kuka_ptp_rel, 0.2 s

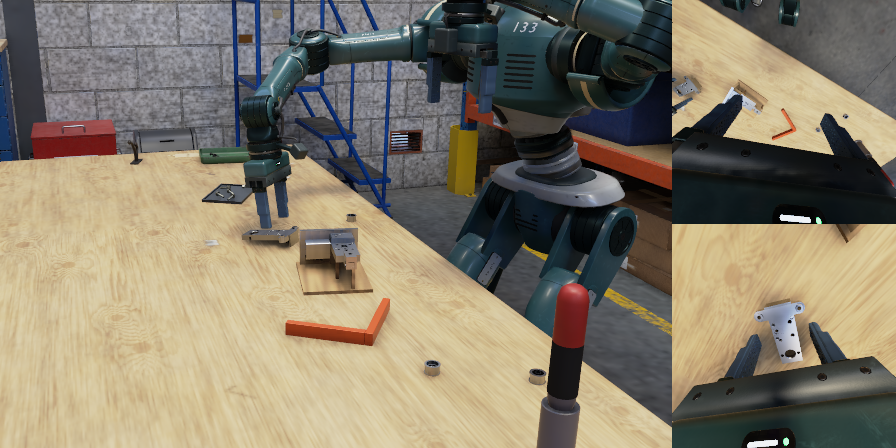R joints 85 34 -104 76 -82 72 -84, 525 -182 812, -8 11 -99, 82 57 0, 68. L joints 105 45 -78 113 -71 106 -108, 381 170 1079, 0 0 -100, 0 100 0, 110. Torso joints 357. Base. Camera 1233 1078 1267, -53 -79 -31, -83 56 1

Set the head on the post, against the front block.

R: PTP_REL {A1 -0.81, A2 -0.32, A3 -0.20, A4 -0.33, A5 -0.42, A6 -0.78, A7 0.05}
R: GRIP(53.7)
